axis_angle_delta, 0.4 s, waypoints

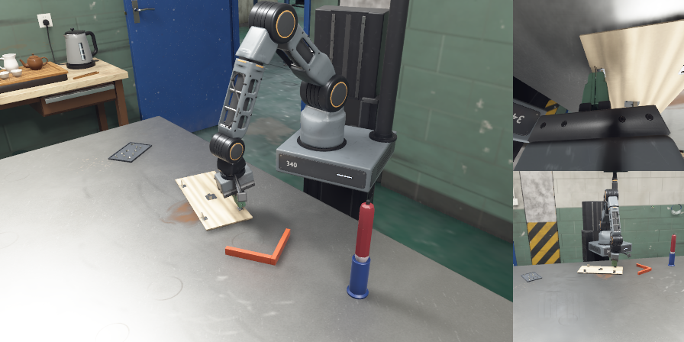R 379 -121 796, -21 3 -98, 78 -59 -19, 0. Base. Camera 1324 463 1477, -77 -43 -47, -48 88 -2

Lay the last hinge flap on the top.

position: 0.3 0.4 -0.2; rotation: 0.00 -1.00 -0.09 2.4
base: 0.0 0.0 0.0
